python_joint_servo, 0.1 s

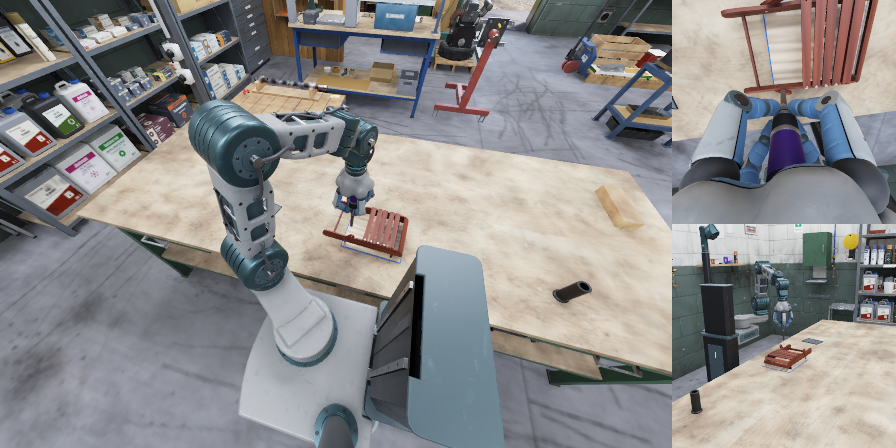R joints 34 86 5 114 1 60 113, 27 -379 220, -2 -2 -100, -58 81 0, 20, tips 0 -20 155, 20 0 156, 0 19 156, -20 0 154. Torso joints 575. Base. Head -75 54. Camera -41 92 778, 15 -57 -81, -97 -26 0
arm.servo_j([0.601, 1.503, 0.079, 1.984, 0.010, 1.053, 1.979])
arm.gripper.move(0.020)
arm.move_thumb(0.000, -0.020, 0.155)
arm.move_index(0.020, 0.000, 0.156)
arm.move_middle(0.000, 0.019, 0.156)
arm.move_ring(-0.020, 0.000, 0.154)
torso.move(0.575)
base.move(0.000, 0.000, 0.000)
head.move(-1.310, 0.942)

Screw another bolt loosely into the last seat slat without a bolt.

arm.servo_j([0.686, 1.542, 0.103, 1.951, 0.034, 1.060, 1.939])
arm.gripper.move(0.005)
arm.move_thumb(0.000, 0.006, 0.139)
arm.move_index(-0.017, -0.011, 0.128)
arm.move_middle(0.001, -0.006, 0.141)
arm.move_ring(0.017, -0.010, 0.126)
